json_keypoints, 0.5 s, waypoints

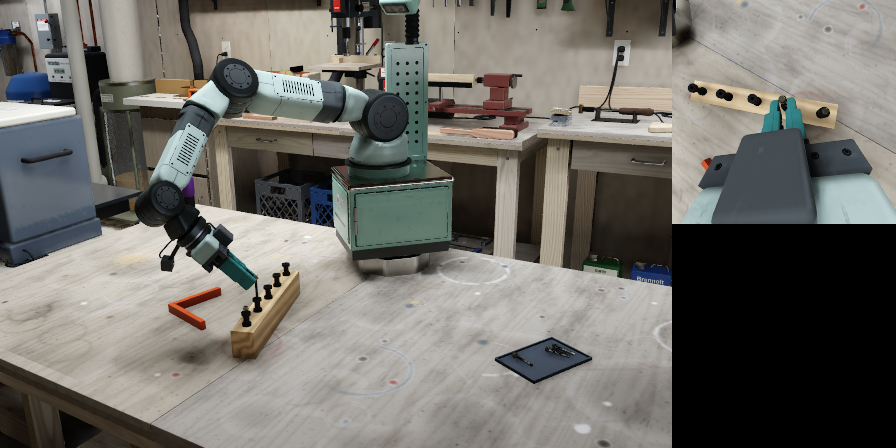R 316 -386 126, 5 67 -74, 100 -9 -1, 11. Camera 1541 -449 627, -93 19 -31, 21 98 -3
{"arm": {"points": [310.2, -466.7, 214.6, 301.1, -384.6, 126.2, 331.6, -387.3, 125.9]}}

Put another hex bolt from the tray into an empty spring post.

{"arm": {"points": [310.4, -467.5, 211.0, 306.6, -385.8, 122.5, 326.6, -387.6, 122.3]}}
